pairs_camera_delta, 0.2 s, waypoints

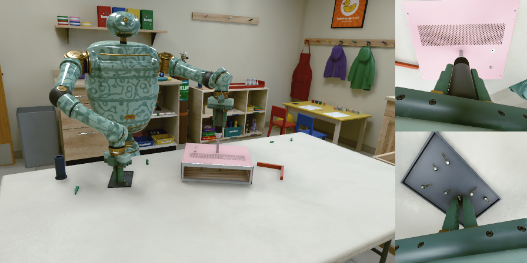R -339 205 1264, -4 96 29, 90 16 -41, 9. L 99 -34 1348, -4 96 29, -96 -12 27, 33. Base. Camera 600, 4 -95 -30

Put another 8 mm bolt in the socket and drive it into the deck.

R: position x=+0 y=+1 z=+0 grip=+1 | L: position x=+0 y=+4 z=+1 rotation rx=-0.2 ry=+0.1 rz=-0.3 grip=-33 | base forward=+0 left=+0 turn_left=+0.0
